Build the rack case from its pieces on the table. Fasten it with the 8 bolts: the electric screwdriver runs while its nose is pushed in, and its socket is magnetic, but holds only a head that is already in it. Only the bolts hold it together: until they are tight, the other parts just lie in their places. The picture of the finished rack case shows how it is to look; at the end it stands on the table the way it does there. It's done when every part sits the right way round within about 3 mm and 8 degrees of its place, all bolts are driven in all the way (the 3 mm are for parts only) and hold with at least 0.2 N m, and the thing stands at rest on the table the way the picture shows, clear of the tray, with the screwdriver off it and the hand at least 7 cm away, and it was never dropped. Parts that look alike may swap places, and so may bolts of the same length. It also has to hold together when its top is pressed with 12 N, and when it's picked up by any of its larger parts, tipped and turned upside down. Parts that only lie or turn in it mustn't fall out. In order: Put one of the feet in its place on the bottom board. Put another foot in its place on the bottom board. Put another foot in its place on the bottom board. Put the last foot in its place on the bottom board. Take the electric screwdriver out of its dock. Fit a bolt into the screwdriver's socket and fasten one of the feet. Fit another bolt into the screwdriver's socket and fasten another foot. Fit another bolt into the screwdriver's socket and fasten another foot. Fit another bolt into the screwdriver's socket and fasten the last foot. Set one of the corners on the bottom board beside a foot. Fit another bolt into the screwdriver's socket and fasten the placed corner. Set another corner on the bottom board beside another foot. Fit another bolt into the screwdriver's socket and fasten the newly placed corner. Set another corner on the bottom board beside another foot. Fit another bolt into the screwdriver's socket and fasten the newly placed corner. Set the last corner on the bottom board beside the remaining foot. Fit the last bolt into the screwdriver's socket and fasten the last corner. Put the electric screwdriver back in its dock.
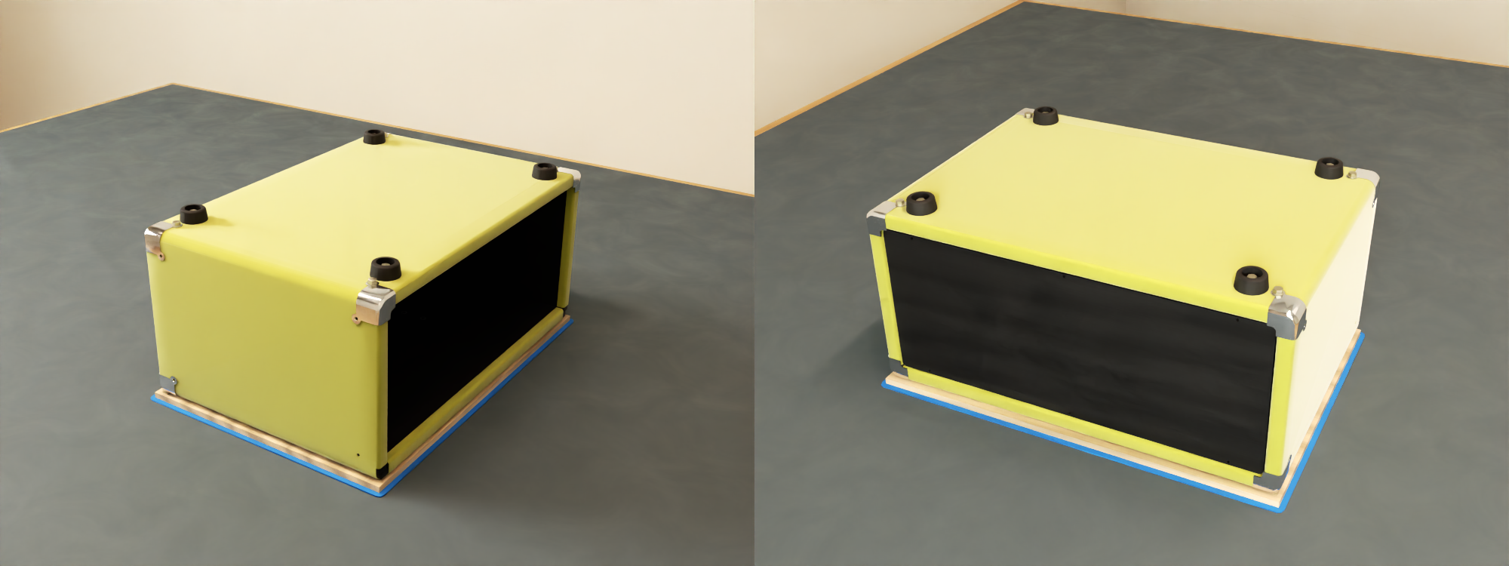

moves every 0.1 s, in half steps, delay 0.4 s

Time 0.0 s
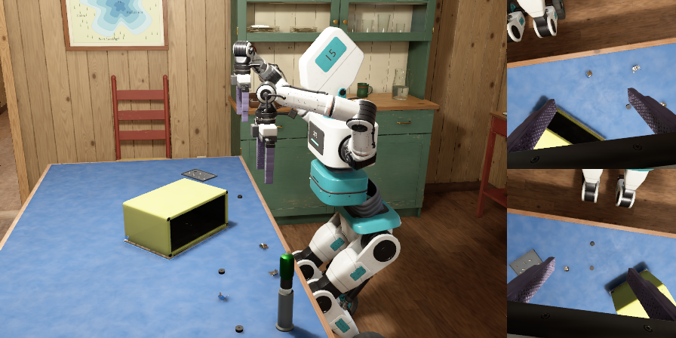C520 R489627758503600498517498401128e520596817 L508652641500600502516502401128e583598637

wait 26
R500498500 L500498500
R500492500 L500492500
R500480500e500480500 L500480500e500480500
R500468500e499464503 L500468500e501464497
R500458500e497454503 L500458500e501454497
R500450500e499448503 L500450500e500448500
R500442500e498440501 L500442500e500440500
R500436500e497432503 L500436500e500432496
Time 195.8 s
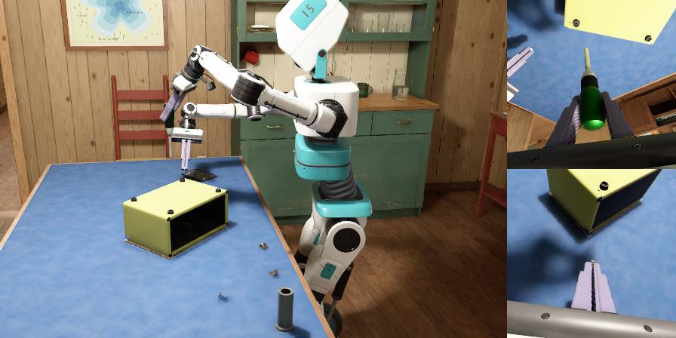C520 R431680748497570429401489494002e503636813 L420619705449585517470501405038e496577630

R491460399456504493500
R493466407457504492500
R494474422463504494500
R495482443472502497500
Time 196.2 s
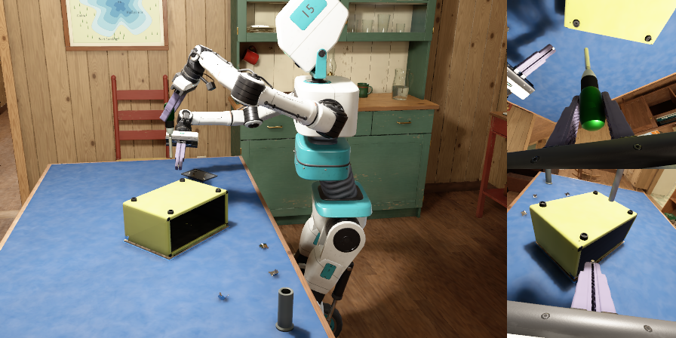C520 R429672725497544410400493500002e501642802 L420619705449585517470501405038e496577630

R499490463481500497500
R500496480
R499500494497502499500
hold
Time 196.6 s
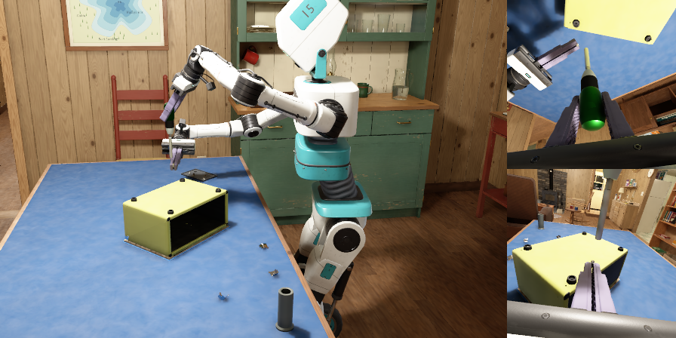C520 R427665706496516401400498504002e500647789 L420619705449585517470501405038e496577630

hold
hold
hold
hold
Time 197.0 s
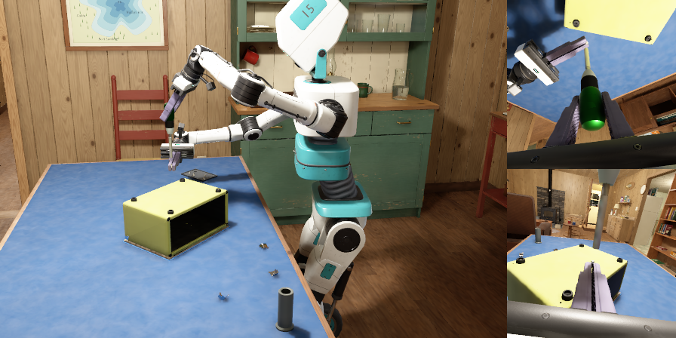C520 R427665702496510401400500504002e500648787 L420619705449585517470501405038e496577630

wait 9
L502506499
L501516497
L500522496
L501522497
L502518499
R501498502 L502512499
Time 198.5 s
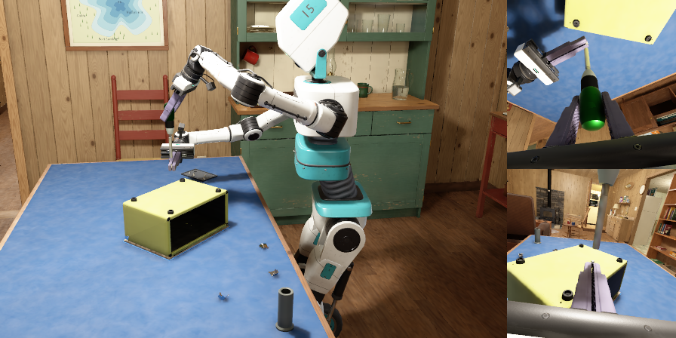C520 R427665702496510401400500504002e500648787 L420620705449585517470501405038e496578629

L502510499
R500498500 L502510499
L500512500
L500514500
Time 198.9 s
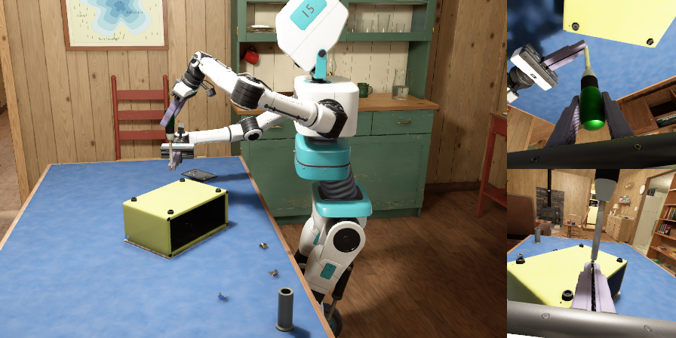C520 R427665702496510401400500504002e500648787 L420625704449585517470501405038e495580628

L502512499
L502510499
hold
hold
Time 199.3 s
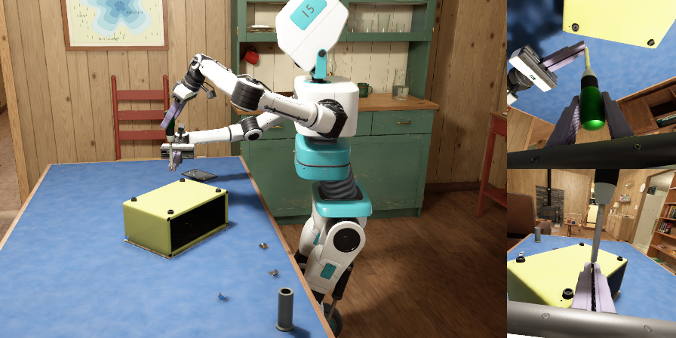C520 R427665702496511401400500504002e500648787 L420626704449584517470501405038e495581628

hold
hold
hold
hold
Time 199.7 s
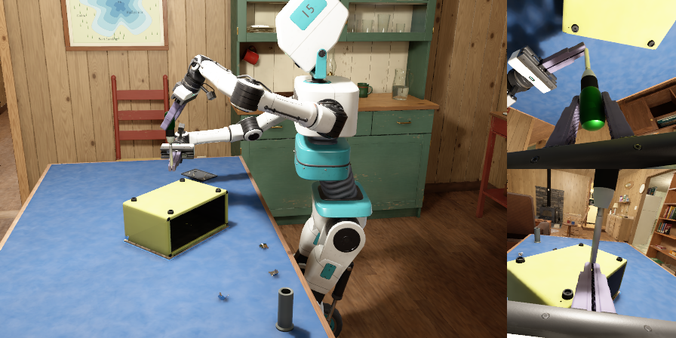C520 R427665702495511401400500505002e500648787 L420627704449584517470501405038e495581628

hold
hold
hold
hold
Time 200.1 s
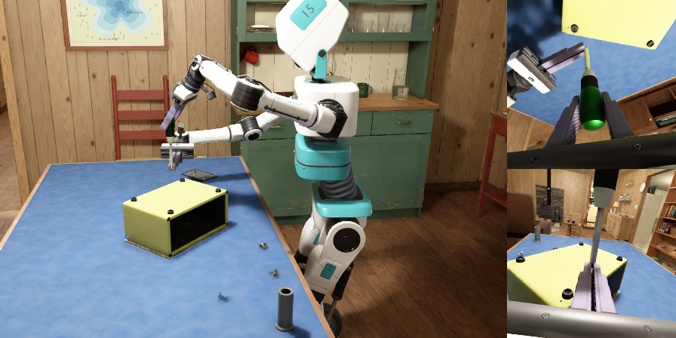C520 R427665702495511401400500505002e500648787 L420627704449585516470501405038e495581628

hold
hold
hold
R502498499500500500514
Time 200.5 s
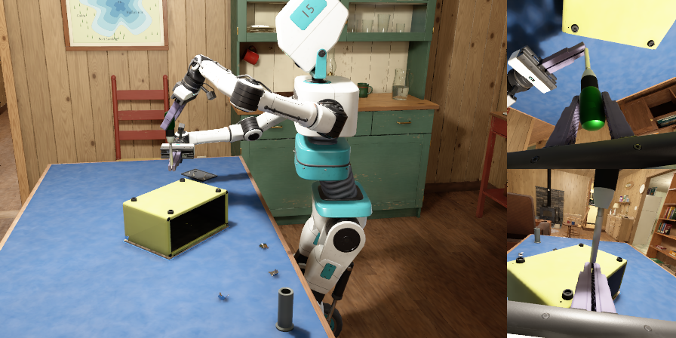C520 R427665702496510401400500505003e500648787 L420627704449584517470501405038e495581628

R500496500498498501512
hold
hold
hold
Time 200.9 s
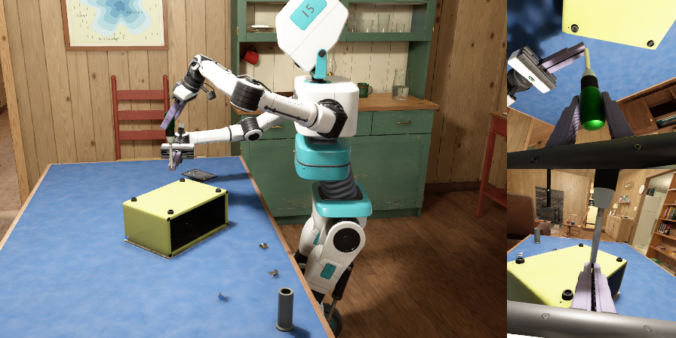C520 R427665702495510401400500505003e500648787 L420627704449584517470501405037e495581628

R503506501502500499500
hold
hold
hold
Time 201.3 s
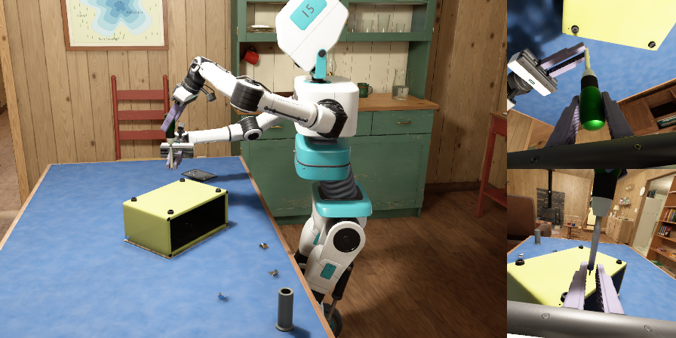C520 R427664702496509401400500504015e500648786 L420628704449585517470501405038e495581628

hold
hold
hold
hold
hold
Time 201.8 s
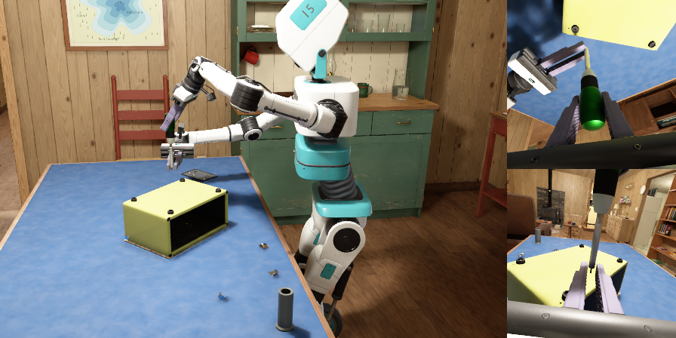C520 R427664702496510401400500504015e500648787 L420628704449585517470501405038e495581628

hold
hold
hold
hold
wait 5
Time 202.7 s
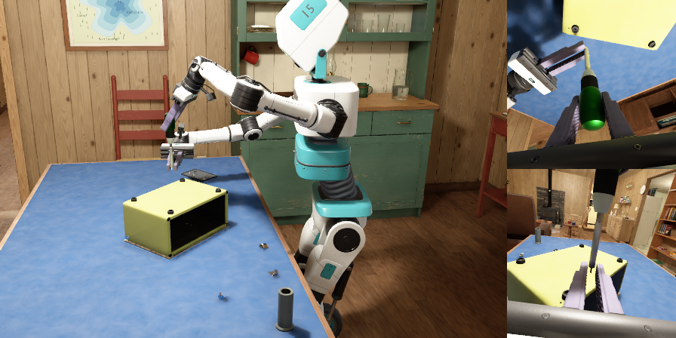C520 R427665702496510401400500504015e500648787 L420628704449585517470501405038e495581628

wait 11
R500498509
R500498520 L500496500
R501498539503500501500 L497494493
R505502557505500502496e508498544 L491492484e506494493
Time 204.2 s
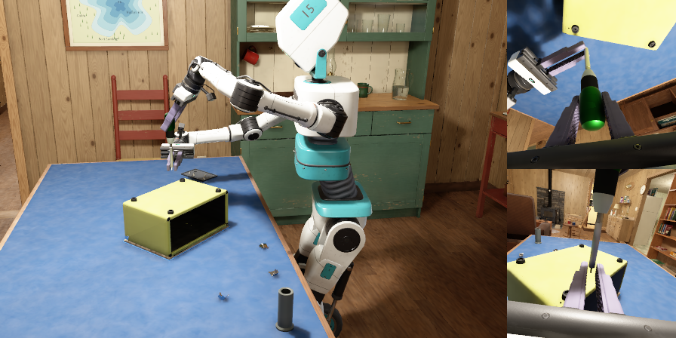C520 R427665702496510401400500504015e500648787 L420628704449585517470501405038e495581628

R508508575511500504500 L481492467500498500500
R511516587515498504500 L469492448500496500500
R515526594522498506500 L460494432500496500500
R517532599527498508497 L454494420500496500500
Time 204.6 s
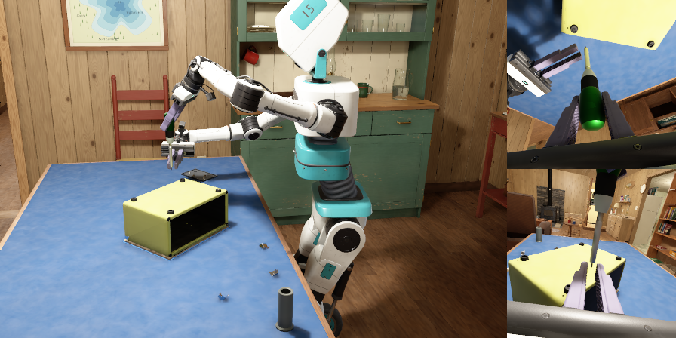C520 R427664710496512401400499504015e501648793 L419628702449585517470501405038e496581627

R518536601531496511500 L452492414501496502500e511508476
R520536601533494510500e517476560 L449494413499494503500
R518534603533494510500 L449500413498494501500
R517532606534494509500 L452508419500494500500
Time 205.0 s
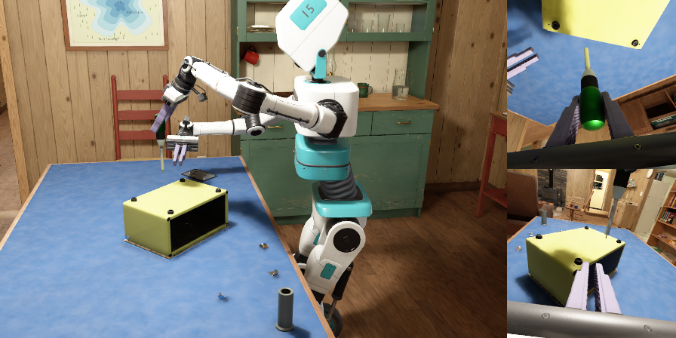C520 R430669731495528404400493503008e505646807 L411626688449585516473501404038e497583622

R517534606534494509500 L458520429501494502500
R517532604536492508500 L466526443499494503500
R517534606538492507500 L478526459
R516532607539492509500 L488520477500496500500
